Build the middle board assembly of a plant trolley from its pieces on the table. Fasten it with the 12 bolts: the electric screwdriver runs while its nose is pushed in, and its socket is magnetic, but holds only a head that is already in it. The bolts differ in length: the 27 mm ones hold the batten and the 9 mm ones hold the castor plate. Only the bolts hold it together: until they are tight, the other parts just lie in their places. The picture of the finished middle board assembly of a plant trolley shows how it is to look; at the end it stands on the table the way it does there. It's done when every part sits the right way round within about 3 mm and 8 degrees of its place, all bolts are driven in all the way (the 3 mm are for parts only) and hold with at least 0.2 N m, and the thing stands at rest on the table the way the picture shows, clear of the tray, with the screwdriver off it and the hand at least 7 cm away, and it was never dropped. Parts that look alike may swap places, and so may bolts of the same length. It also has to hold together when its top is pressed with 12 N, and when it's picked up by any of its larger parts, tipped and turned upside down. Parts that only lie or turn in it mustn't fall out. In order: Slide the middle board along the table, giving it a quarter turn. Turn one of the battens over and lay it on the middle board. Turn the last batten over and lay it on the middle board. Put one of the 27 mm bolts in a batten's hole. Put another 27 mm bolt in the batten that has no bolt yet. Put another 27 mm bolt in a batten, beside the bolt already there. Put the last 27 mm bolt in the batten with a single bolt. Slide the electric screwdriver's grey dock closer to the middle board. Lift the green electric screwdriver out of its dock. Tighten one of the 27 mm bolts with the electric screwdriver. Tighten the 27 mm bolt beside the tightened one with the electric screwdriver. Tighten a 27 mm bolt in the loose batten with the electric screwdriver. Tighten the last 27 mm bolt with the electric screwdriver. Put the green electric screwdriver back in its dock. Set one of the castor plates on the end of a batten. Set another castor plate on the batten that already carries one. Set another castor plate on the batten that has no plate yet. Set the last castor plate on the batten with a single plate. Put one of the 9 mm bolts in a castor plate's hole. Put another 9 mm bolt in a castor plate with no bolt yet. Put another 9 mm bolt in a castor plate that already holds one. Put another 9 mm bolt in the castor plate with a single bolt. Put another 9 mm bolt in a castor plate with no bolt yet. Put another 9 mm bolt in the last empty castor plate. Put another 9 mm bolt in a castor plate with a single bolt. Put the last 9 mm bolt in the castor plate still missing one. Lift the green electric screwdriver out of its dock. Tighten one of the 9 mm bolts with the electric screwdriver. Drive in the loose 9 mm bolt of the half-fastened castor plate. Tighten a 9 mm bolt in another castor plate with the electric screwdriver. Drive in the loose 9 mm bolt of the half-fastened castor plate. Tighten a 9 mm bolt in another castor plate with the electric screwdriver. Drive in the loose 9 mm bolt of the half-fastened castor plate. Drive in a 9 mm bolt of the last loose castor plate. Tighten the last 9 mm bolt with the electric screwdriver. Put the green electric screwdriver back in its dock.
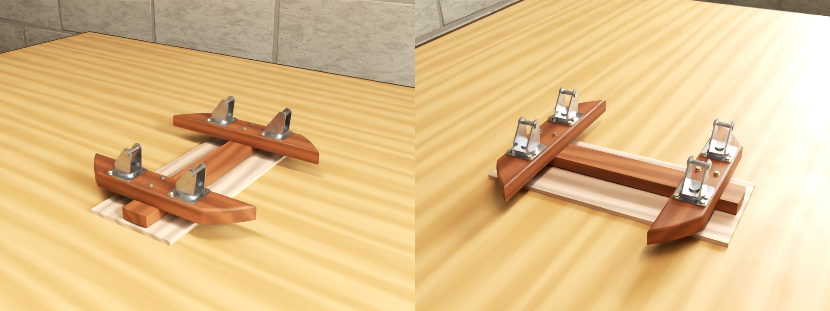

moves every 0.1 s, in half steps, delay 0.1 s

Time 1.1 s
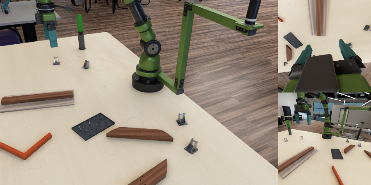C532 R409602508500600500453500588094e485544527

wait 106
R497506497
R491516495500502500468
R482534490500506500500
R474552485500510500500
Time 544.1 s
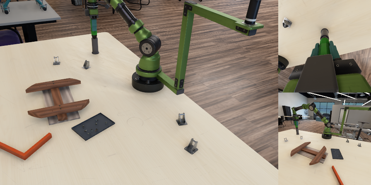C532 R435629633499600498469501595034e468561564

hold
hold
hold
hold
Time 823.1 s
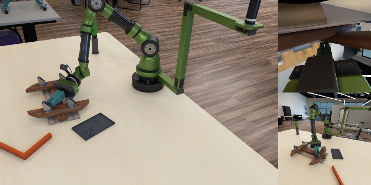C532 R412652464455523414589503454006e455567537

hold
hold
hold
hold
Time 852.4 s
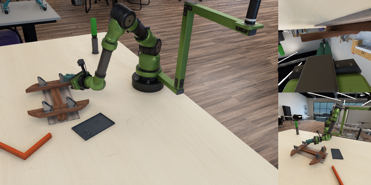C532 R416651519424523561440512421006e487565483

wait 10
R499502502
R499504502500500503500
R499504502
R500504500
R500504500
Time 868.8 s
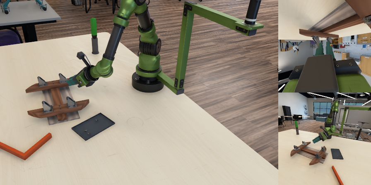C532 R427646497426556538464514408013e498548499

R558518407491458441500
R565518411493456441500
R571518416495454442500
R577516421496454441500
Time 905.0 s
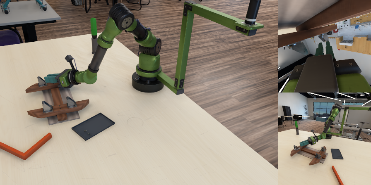C532 R398646508407524528470495405013e486565484

R515476465450504496500
R516488458439508494500
R515494452430510492500
R517498451427514489500
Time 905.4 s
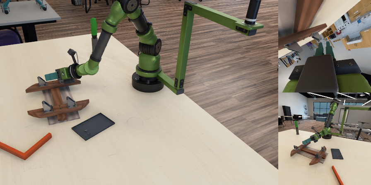C532 R401641499409536519465459416013e490553495

R521500449427518486500
R521500449428520482500
R522502450429522480500
R524502449432526477500
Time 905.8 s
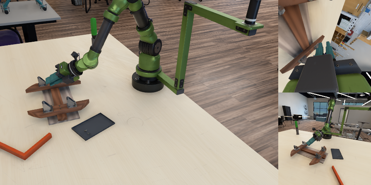C532 R406641488416554507449427455013e492547505

R526502449435530474500
R528502450439534473500
R529504451440536471500
R531506453443538468500
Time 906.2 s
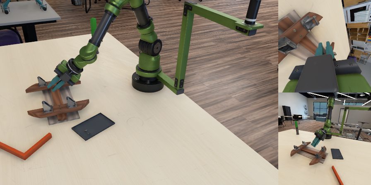C532 R412642477428569495430428507013e494544511

R532508454447542467500
R532508454449544464500
R534510455454546462500
R535512457458550460500
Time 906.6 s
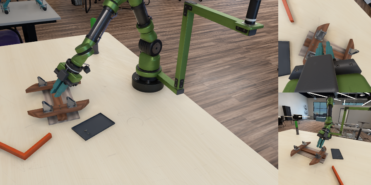C532 R418643467445582485426460554013e493543514

R540512458462552458500
R543512460466554457500
R546512460472556456500
R546514460476558455500
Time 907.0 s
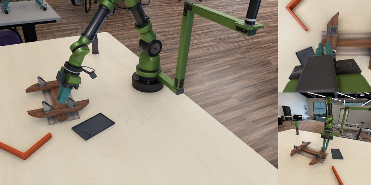C532 R427645458465591480449499586013e488545516

R546514460480558456500
R547514462486560456500
R547516462491560455500
R545518465496560456500
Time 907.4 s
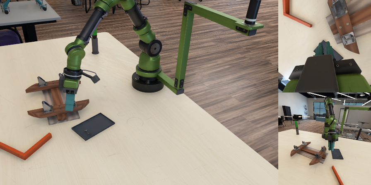C532 R437648449488597478496521598013e483548513

R546518466501562456500
R548518467506560457500
R548522470510556461500
R540524476512548468500
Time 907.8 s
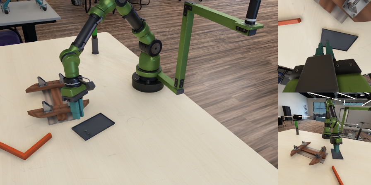C532 R448652441510598481546512588013e479553506

R522528484509530481500
R509524492505512491500
R503514497
R500504500500500500500
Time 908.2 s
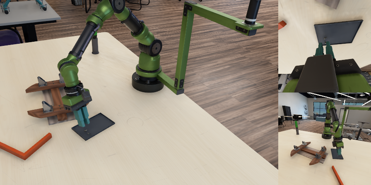C532 R452658438520597484563500578013e477557501

hold
hold
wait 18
R504502498
R508506497
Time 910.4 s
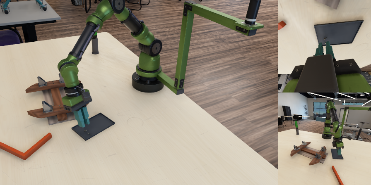C532 R452658438520597484563500578013e476558500

R516512490500496500500
R524520481500494500500
R526524480500494500500
R522524482498494499500
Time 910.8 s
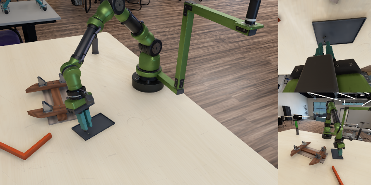C532 R455660436520597484561500579013e477559498

R513522485
R507516492
R503512500
R500508503
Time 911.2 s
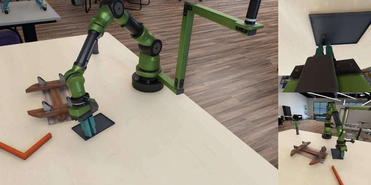C532 R459665433521597484559500581013e476561495

hold
hold
R500502500500500500487
hold
hold
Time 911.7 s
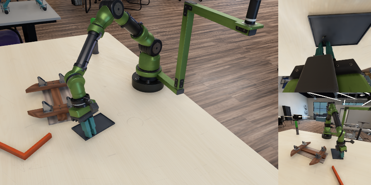C532 R459666433521596484559500581013e476562495

hold
hold
hold
hold
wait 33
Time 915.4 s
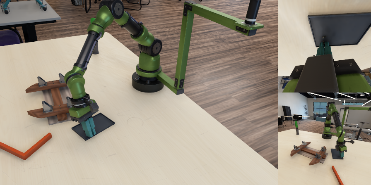C532 R459666433521597484559500581006e476562495

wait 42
R500500500
R500492500
R500480503
R493466508497502497500
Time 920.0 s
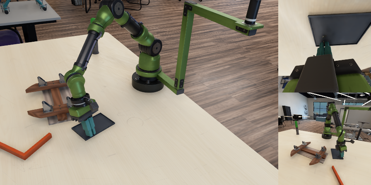C532 R459665434521596484559500581006e476561496

R484456515495504493500e491484535
R469450526491508486500
R456450538486512482500
R445452547482516478500
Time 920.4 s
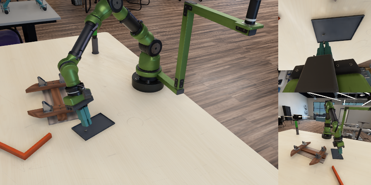C532 R454655438527594478563500578006e475558503

R440458553480516477500
R437460554477516477500
R438462555476518479500
R440464559473518479500
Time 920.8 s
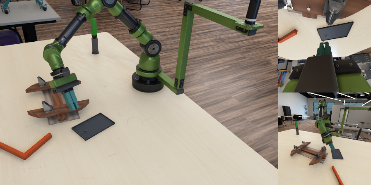C532 R440645450537583459572501569006e468557517

R440466565473518479500
R441470570473520482500
R441476573471520485500
R440480575468520485500
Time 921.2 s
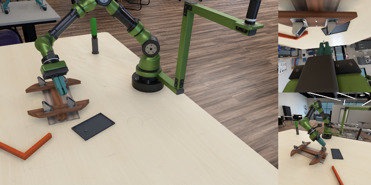C532 R427638465540567438582504557006e463559531

R438484576469520486500
R438490579470520489500
R441494579468520491500
R443500580467520492500e479554575
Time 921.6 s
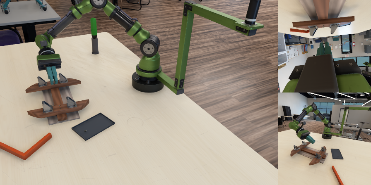C532 R414635482535546418590508543006e457566546

R444506581467522492500
R449508583466522494500
R451510582466522497500e489562555
R455516578469522499500e487556533
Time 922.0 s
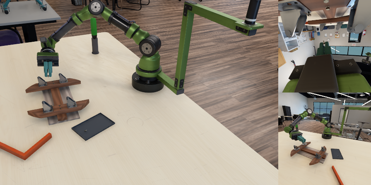C532 R402636500522521405596512525006e453578561

R459522571472520499500e484554515
R467526556476516500500
R474530541482512500500e486552509
R481532528486510501500e486544498
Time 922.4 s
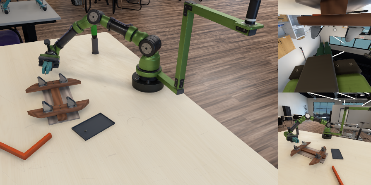C532 R394641514509502400598515509006e450591567

R487532512492506501500
R493528499
R498526493500502500500
R500518494
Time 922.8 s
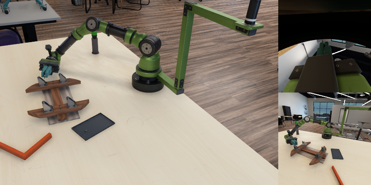C532 R391648517505496400599516504006e448600567

R500510497
hold
R500502500
hold
hold
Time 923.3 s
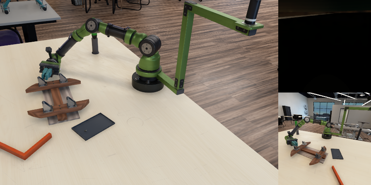C532 R391650516504496400599516504006e447601567

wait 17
R501502498
R501504498
R501504498500500497500
R501506498
R503506497
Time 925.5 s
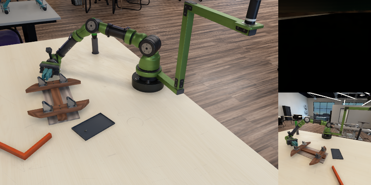C532 R392650516504496400599515504006e447601567

R501506498500498500500
hold
R501502498
hold
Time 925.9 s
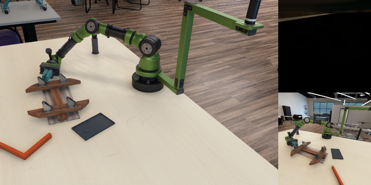C532 R392651515505496400599514505006e447603567

R502502501
R503502503
R504502501
hold
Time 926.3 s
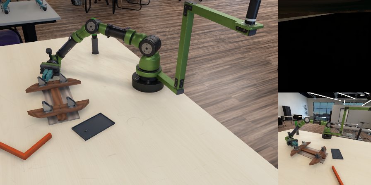C532 R392651515505496400599515505006e447602567

R504502501
hold
R503502500
hold
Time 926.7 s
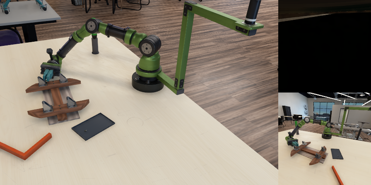C532 R393652516505496400599515504006e447602567

hold
R500502500500500497500
R498504499501500493500
R496502499501500490500
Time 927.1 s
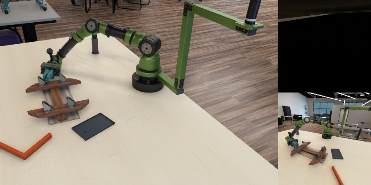C532 R393652516505496400599514504006e447602567

R496500499501500490500
R498500499499500492500
hold
hold
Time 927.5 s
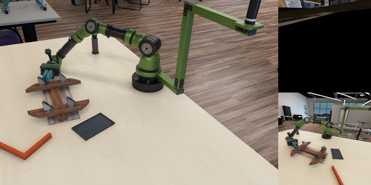C532 R392652515505496400600507504006e447602566

hold
hold
hold
hold
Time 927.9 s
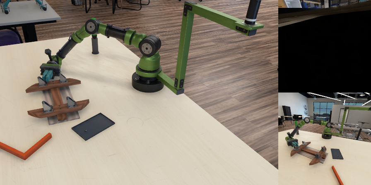C532 R392652515505496400600507504006e447603566

hold
R500500500500500500514
R500500500500500500507
hold
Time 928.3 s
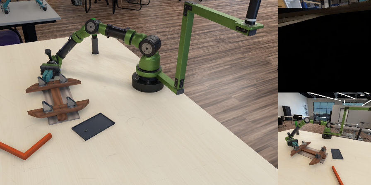C532 R392652515505496400600507504006e447602566

hold
hold
hold
hold
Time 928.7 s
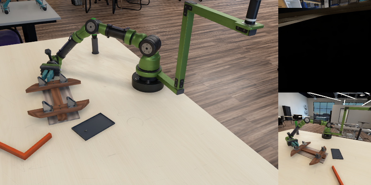C532 R392652515505496400600507504013e447602566

hold
hold
hold
hold
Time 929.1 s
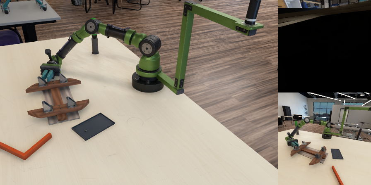C532 R392652515505496400600507504013e447602566

hold
hold
hold
hold
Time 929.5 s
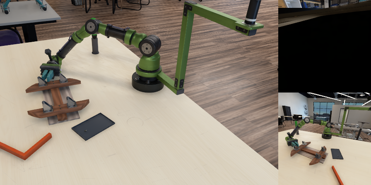C532 R392652515505496400600507504013e447602566

hold
hold
hold
hold
